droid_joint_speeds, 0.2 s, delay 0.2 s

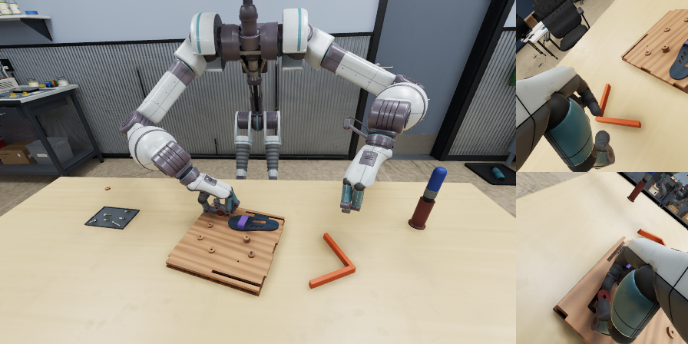R joints 63 36 -51 98 78 -71 -48, 647 -66 21, 0 0 -100, 0 100 0, 7, tips 24 39 133, 26 78 135, 9 55 81. L joints 62 60 -41 104 66 -59 3, 722 331 134, -1 0 -100, -87 50 1, 16, tips 24 -33 133, 26 -84 135, 9 -54 93. Torso joints 467. Base. Camera 1233 127 550, -85 -9 -52, -8 100 -3

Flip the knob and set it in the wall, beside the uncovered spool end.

[0.00, 0.00, 0.00, 0.00, 0.00, 0.00, 0.00, 0.92, 0.000, -0.015, 0.001, 0.000, 0.016, 0.002, 0.000, 0.000, 0.000, 0.00, 0.00, 0.00, 0.00, 0.00, 0.00, 0.00, 0.87, 0.000, 0.000, 0.000, 0.000, 0.000, 0.000, 0.000, 0.000, 0.000, 0.000, 0.000, 0.000, 0.00]
